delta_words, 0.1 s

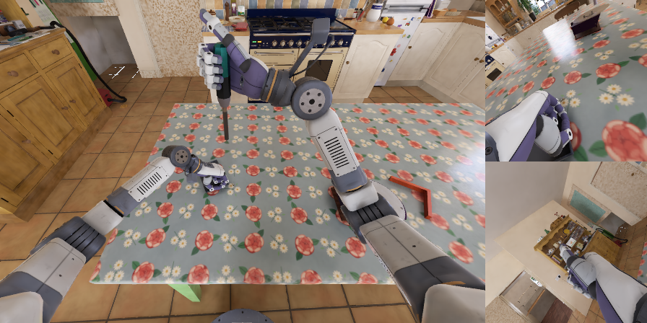R -90 111 335, -89 -15 -43, -41 -17 90, 0, tips 66 94 80, 22 40 69, 5 38 67, -12 36 64, -27 36 65. L -96 610 425, 8 98 -16, -89 0 -45, 0, tips 18 -43 106, 19 -51 108, 6 -45 64, -10 -42 57, -21 -41 52. Base. Camera 1371, 0 73 69, 100 0 0

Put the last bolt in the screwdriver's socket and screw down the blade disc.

R left 1 away 1 tipaway 0t498501500i500501496m500502496r501502497l500501498 L left 3 up 9 away 4 tipaway 0t502484489i503514490m500500501r500500501l500500500
